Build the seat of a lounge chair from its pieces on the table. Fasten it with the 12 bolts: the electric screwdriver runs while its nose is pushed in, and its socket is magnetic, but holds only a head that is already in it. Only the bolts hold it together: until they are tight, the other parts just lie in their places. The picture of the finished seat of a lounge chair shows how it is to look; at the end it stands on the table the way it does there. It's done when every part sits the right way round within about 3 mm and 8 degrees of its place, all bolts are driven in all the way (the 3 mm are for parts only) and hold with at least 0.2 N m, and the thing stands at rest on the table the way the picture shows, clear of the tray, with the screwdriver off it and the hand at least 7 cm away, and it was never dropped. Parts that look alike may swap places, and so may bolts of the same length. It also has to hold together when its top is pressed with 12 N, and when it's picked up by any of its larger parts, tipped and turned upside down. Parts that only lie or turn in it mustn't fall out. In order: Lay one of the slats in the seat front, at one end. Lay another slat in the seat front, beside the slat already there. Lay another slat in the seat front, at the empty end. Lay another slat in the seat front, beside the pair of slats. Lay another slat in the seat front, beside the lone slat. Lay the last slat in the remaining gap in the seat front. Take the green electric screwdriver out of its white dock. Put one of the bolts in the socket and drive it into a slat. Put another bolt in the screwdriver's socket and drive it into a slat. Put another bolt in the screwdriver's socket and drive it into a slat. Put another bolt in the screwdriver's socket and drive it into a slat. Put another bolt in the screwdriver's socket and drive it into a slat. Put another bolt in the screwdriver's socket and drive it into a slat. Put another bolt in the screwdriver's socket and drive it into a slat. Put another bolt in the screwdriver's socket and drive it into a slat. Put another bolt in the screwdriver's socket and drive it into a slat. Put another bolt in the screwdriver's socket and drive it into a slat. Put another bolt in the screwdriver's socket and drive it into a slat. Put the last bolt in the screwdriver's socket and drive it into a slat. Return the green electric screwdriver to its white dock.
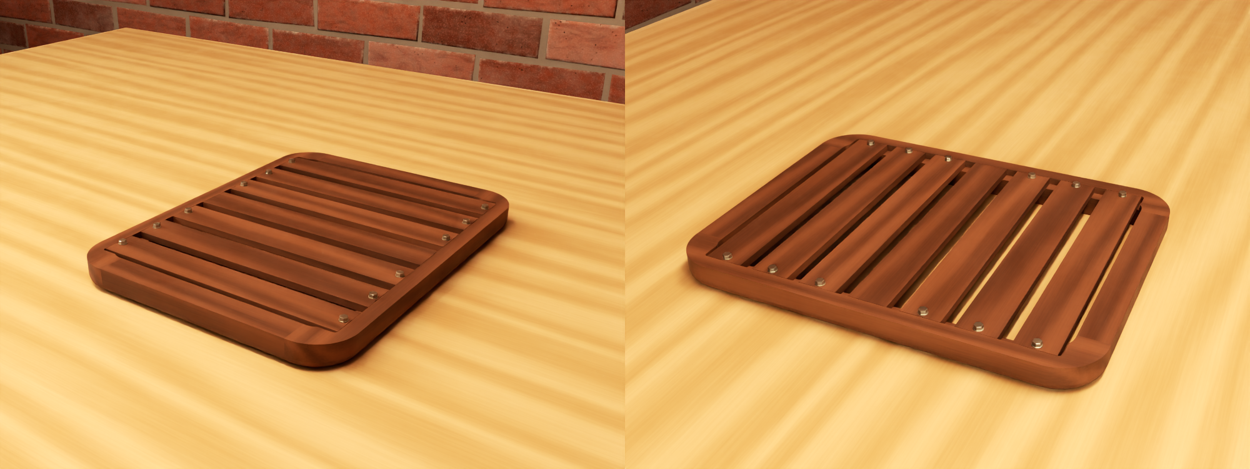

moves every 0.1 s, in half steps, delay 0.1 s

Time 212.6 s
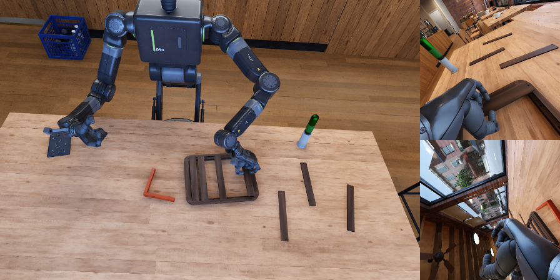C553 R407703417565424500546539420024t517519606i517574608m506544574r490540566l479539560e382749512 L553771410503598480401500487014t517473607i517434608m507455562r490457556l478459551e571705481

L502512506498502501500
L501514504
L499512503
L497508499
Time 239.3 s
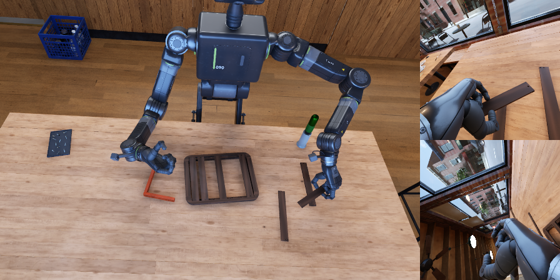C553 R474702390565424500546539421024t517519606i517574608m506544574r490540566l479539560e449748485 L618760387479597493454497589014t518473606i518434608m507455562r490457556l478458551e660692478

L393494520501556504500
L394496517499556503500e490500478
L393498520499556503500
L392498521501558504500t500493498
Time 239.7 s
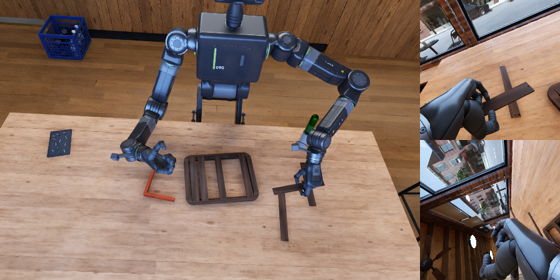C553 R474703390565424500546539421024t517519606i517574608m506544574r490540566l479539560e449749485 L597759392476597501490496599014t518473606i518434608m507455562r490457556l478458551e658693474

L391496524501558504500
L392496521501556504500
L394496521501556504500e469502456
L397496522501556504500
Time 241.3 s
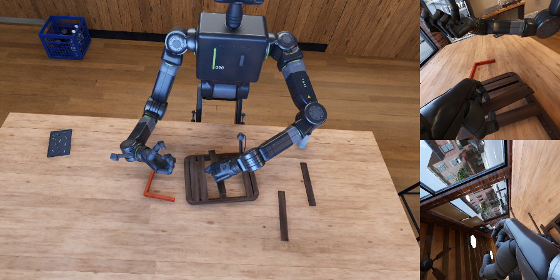C553 R474703390565424500546539421024t517519606i517574608m506544574r490540566l479539560e449749485 L517762410495595531599501515014t517473607i518434608m507455562r490457556l478458551e605706438

L492526503
L499518503
L500510500
L500506500
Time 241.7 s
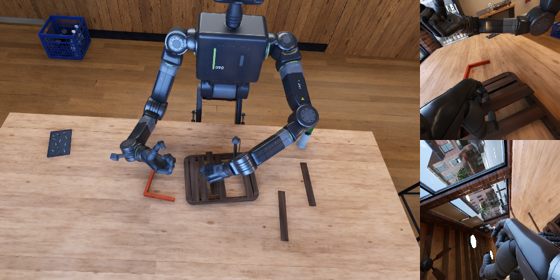C553 R474703390565424500546539421024t517519606i517574608m506544574r490540566l479539560e449749485 L516766410496595531599501511014t517473607i518434608m507455562r490457556l478458551e603707438

hold
L501498502
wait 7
Lt500493497
hold
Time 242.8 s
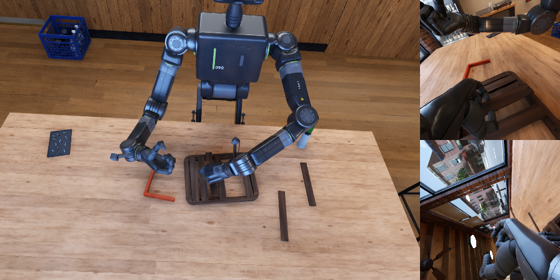C553 R474703390565424500546539421024t517519606i517574608m506544574r490540566l479539560e449749485 L516767410496595531599501512014t517473607i518434608m507455562r490457556l478458551e602708439

hold
hold
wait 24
Lt501493497
hold
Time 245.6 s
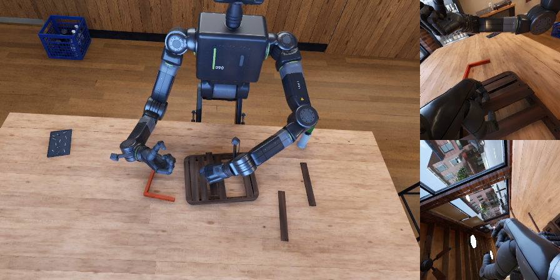C553 R474703390565424500546539421024t517519606i517574608m506544574r490540566l479539560e449749485 L516767410496595531599501512014t517473607i518434608m507455562r490457556l478458551e602708439

hold
hold
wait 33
L501508502501502502500
L503528501503502501500
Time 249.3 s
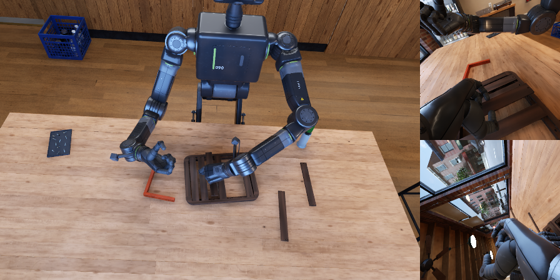C553 R474703390565424500546539421024t517519606i517574608m506544574r490540566l479539560e449749485 L516767410496595531599501511014t517473607i518434608m507455562r490457556l478458551e602708439

L504540499503502501500
L504532499503502501500
L503516501
L501508502
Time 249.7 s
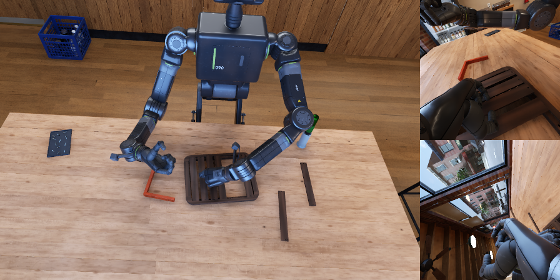C553 R474703390565424500546539421024t517519606i517574608m506544574r490540566l479539560e449749485 L516773410496594533599501510014t517473607i518434608m507455562r490457556l478458551e599712440

L501504502
hold
Lt500496499i500503499
L501498502t500499500i500501500
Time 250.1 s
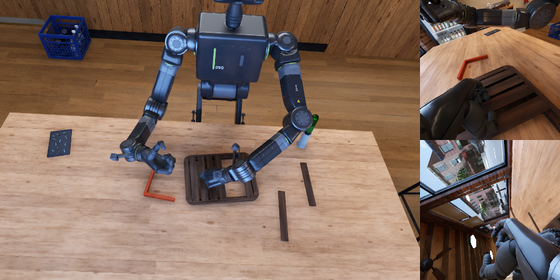C553 R474703390565424500546539421024t517519606i517574608m506544574r490540566l479539560e449749485 L516774410496594533599501510014t517473607i518434608m507455562r490457556l478458551e599712440

Lt500501500i500499500
L506498501
hold
L506500501
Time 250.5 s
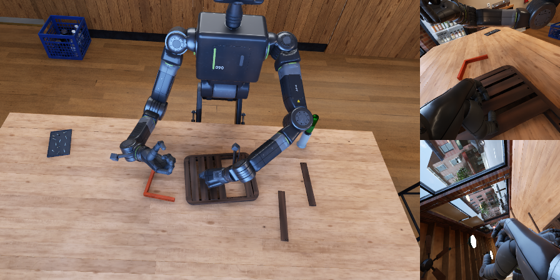C553 R474703390565424500546539421024t517519606i517574608m506544574r490540566l479539560e449749485 L517774409496594533599501510015t517473607i518432608m507455562r490456556l478458551e599712440

L501500502m500501502r500501502l500501502
L497498502
L494498502t500501500m500501503r500501502
Lm500500502
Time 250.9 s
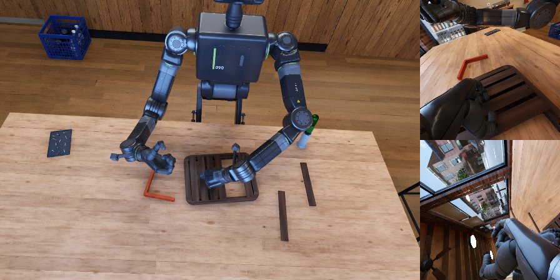C553 R474703390565424500546539421024t517519606i517574608m506544574r490540566l479539560e449749485 L516774410496594533599501510015t517474607i518433607m507456565r490458558l478459553e599712440

L499498503t499505500i499495500m500500502r500501502l501501501
L502496503t499505500i499493500
L505494504
L507490503t500503500i500498500
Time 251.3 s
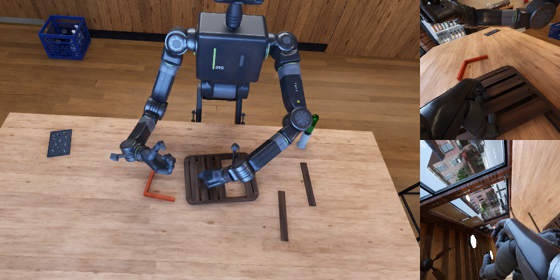C553 R474703390565424500546539421024t517519606i517574608m506544574r490540566l479539560e449749485 L516774410496594533599501510021t517477606i517427607m506456567r490459560l479460554e599712440

L506482501i500501500
L503472501t500500501m500500504r500501503l500500503
L502464506t500499500m500500505r500501505l500501504e512478492
L500456519m500500505l500501504
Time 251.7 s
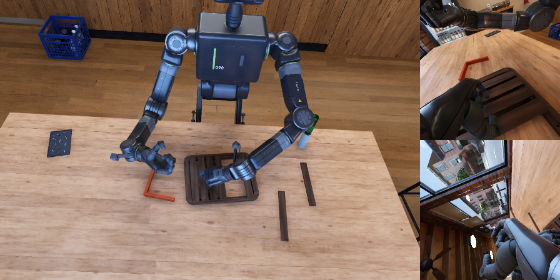C553 R474703390565424500546539421024t517519606i517574608m506544574r490540566l479539560e449749485 L517770410496594533599501510022t517479607i517428607m506456570r490460563l479460557e601710439

L498446533m500500504r500500503
L495438547l500500502
L493436548l500500501
L496448541r500500501
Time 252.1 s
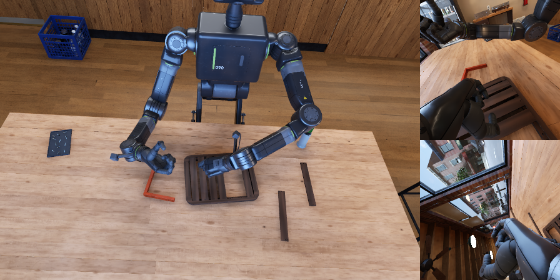C553 R474703390565424500546539421024t517519606i517574608m506544574r490540566l479539560e449749485 L516760416496595532599501510021t517478606i517428607m506456574r490460565l479461559e605706439

L498466530
L501484516
hold
hold
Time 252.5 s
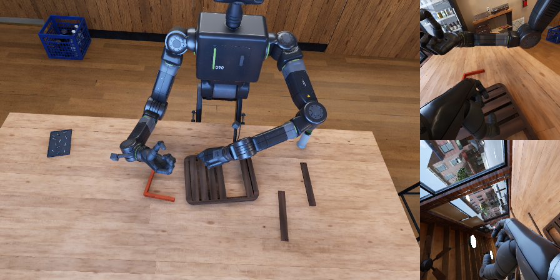C553 R474703390565424500546539421024t517519606i517574608m506544574r490540566l479539560e449749485 L515754421496594533599501510021t517478606i517428607m506456574r490460566l479461559e609703438

hold
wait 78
Lt500501500i500498500
L511498495500488500500
L525498484499474498500t500501500e533486507
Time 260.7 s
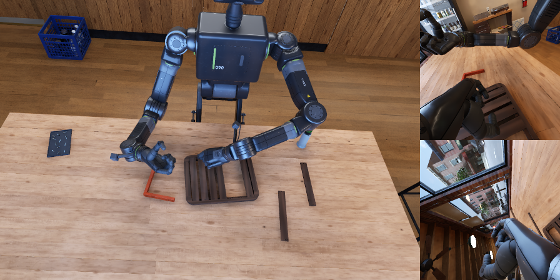C553 R474703390565424500546539421024t517519606i517574608m506544574r490540566l479539560e449749485 L515754421496594533599501510022t517479606i517427607m506456574r490460566l479461559e610703439

L545500473501458497500t500501500
L555502467501446497500
L560504463501440497500
L560502463499440496500
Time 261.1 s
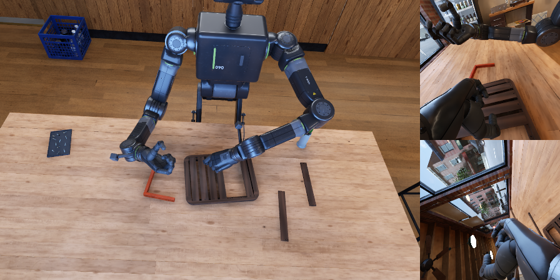C553 R474703390565424500546539421024t517519606i517574608m506544574r490540566l479539560e449748485 L521755416489594531594499535024t517480606i517426607m506456574r490460566l479461559e618701441

L558500464499440496500
L556502466499438496500e546478520
L555500464499438496500
L555500464499438496500
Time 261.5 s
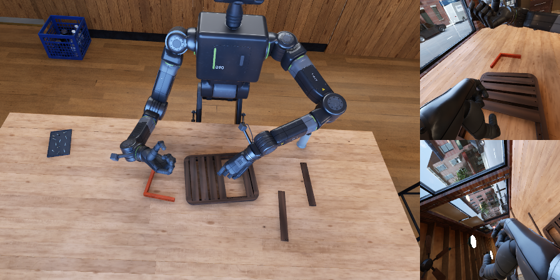C553 R474703390565424500546539421024t517519606i517574608m506544574r490540566l479539560e449749485 L533756407479595524568497573024t517480606i517426607m506456574r490460566l479461559e631696446

L556498466499440496500
L556500466499438496500
L556500466499438496500
L552502466499438496500
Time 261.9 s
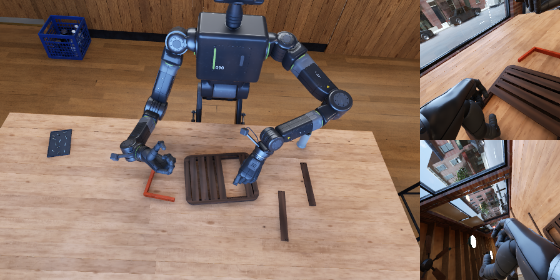C553 R474703390565424500546539421024t517519606i517574608m506544574r490540566l479539560e449749485 L543756399474596514532495594024t517480606i517426607m506456574r490460566l479461559e636697450

L552502463499438496500e501506504
L552504463499438496500
L552500463499438496500
L552500466502440496500
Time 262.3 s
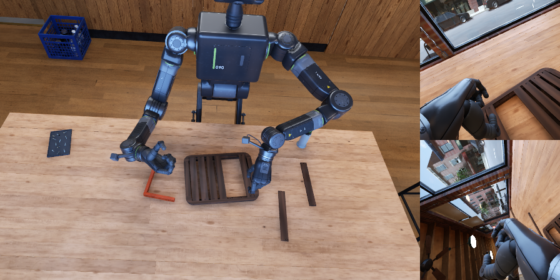C553 R474703390565424500546539421024t517519606i517574608m506544574r490540566l479539560e449748485 L553757391474596503491495599024t517480606i517426607m506456574r490460566l479461559e635699451

L552498466501440494500
L555500467501440494500e481504486
L555502467499438496500
L555502467499438496500
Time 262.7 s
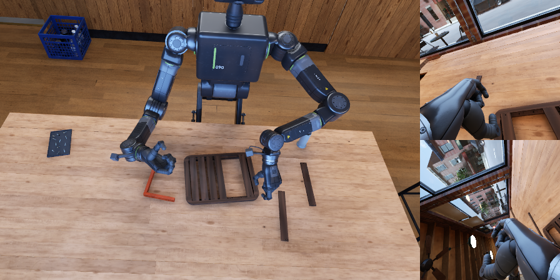C553 R474703390565424500546539421024t517519606i517574608m506544574r490540566l479539560e449748485 L562757384477597495456494590024t517480606i517426607m506456574r490460566l479461559e633700449

L552502466499440496500
L551500464501440494500e464502478
L550502463501440494500
L549502461498438494500
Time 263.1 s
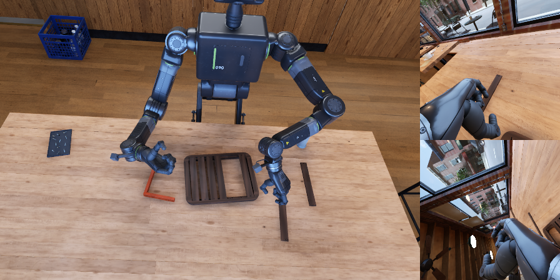C553 R474703390565424500546539421024t517519606i517574608m506544574r490540566l479539560e449749485 L575758374484598486420496560024t517480606i517426607m506456574r490460566l479461559e625702445

L550504460498438494500
L551502462499440496500
L544498469499450496500e451494477
L533498478499460496500
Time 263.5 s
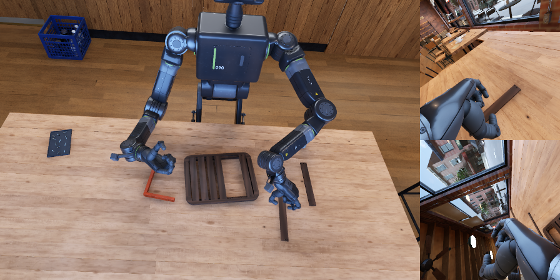C553 R474703390565424500546539421024t517519606i517574608m506544574r490540566l479539560e449749485 L585759365494598481403499523024t517480606i517426607m506456574r490460566l479461559e616702441

L519498490501476497500
L509498496
L503496501
hold
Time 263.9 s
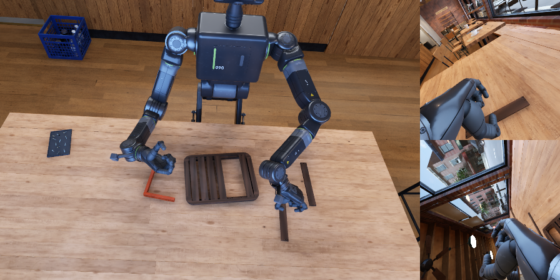C553 R474703390565424500546539421024t517519606i517574608m506544574r490540566l479539560e449749485 L589759363499598481400500509024t517480606i517426607m506456574r490460566l479461559e612702439

hold
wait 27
L501504502
L501518502
L501534502
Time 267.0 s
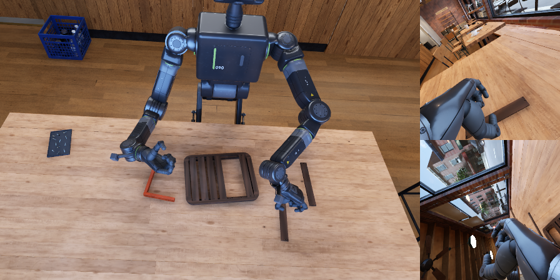C553 R474703390565424500546539421024t517519606i517574608m506544574r490540566l479539560e449748485 L589760363499598481400500509024t517480606i517426607m506456574r490460566l479461559e612703439

L498548501
L499556503497500499500
L501558504
L503552505
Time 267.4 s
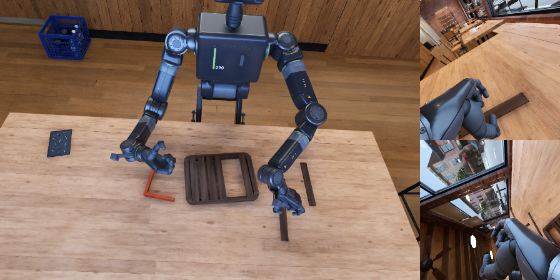C553 R474703390565424500546539421024t517519606i517574608m506544574r490540566l479539560e449748485 L589770363499598480400501509024t517480606i517426607m506456574r490460566l479461559e609708440

L499540503
L499530503
L498522501
L498518501e489502498
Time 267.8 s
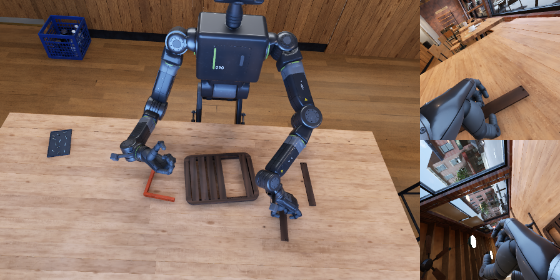C553 R474703390565424500546539421024t517519606i517574608m506544574r490540566l479539560e449748485 L589778363499598480400501509024t517480606i517426607m506456574r490460566l479461559e607711441

L498512501
L500506500
hold
hold
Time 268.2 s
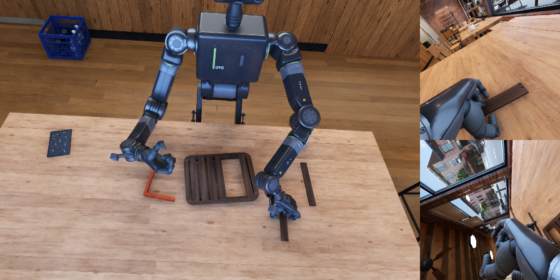C553 R474703390565424500546539421024t517519606i517574608m506544574r490540566l479539560e449748485 L589780363499598480400501509024t516479606i517426607m506456574r490460566l479461559e606711441

Li499501501
Lt501496501i500504501
Lt500498500i500502500
Lt501495500i501504499m500500498r500500498l500500498
Lt501493499i501505498m500500497r500500497
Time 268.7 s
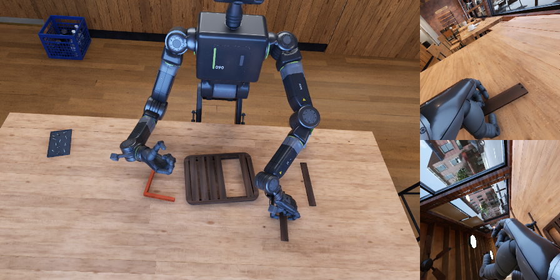C553 R474703390565424500546539421024t517519606i517574608m506544574r490540566l479539560e449748485 L588780363499598480400501509021t516478606i517429607m506456574r490460566l479461559e605711441

L504504502m500500497l501500497
Li500504499m500500497r500500497
Lt500496500m500500497r500500497l501499498
Li500503500m500500497r500500497l500500498
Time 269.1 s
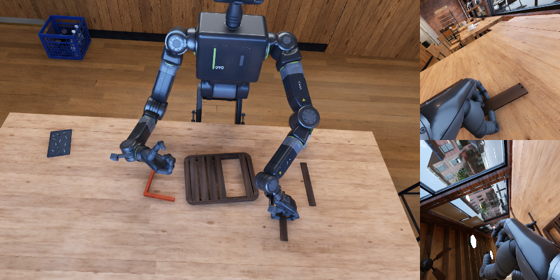C553 R474703390565424500546539421024t517519606i517574608m506544574r490540566l479539560e449748485 L588780362499598480400501509014t517473605i517433606m507456570r490460562l480461556e605711441

Lt500495500i500504500m500500497r500500497l500500498
Lt500495499m500500497l500500498
Lt501494499i501505499m500500497r500499497l500499498
Lm500500497l500499498
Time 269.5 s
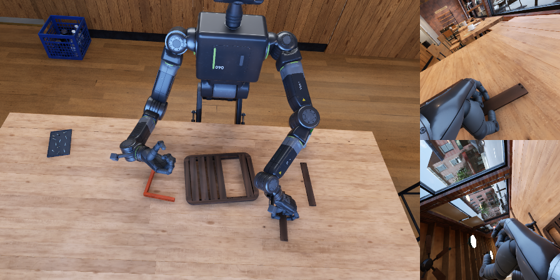C553 R474703390565424500546539421024t517519606i517574608m506544574r490540566l479539560e449748485 L588780362499598480400501509014t517473605i517433607m507456566r491460559l479460554e605711441

Lm500499498
Lt500494499m500499498r499499499l500499499
Lr499499499
hold
Lr500499499l500499499
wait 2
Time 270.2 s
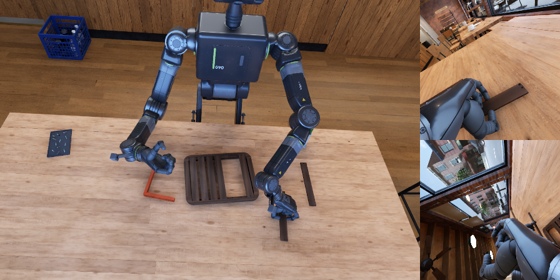C553 R474703390565424500546539421024t517519606i517574608m506544574r490540566l479539560e449748485 L588780363499598480400501509014t517473606i518433607m507455562r490457556l478458551e605711441

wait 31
Li501506498
hold
hold
hold
L504502502
L504482502
R504496502501500502500 L501454502
R523492509505500511500 L499420503499500506500
R545486518510500522500 L496400508498500511500
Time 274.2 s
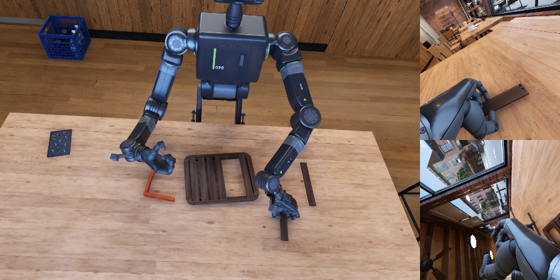C553 R474702390565424500546540421024t517519606i517574608m506544574r490540566l479539560e448748486 L588775362499598480400501509014t517473606i518433607m507455562r490457556l478458551e609708440

R574480526516500535500 L495398522495500525500e569462510
R593478525519500543500 L492404536492502539500
R604476523522500548500 L491412544490504550500
R602474521522500548500 L487420542490504557500
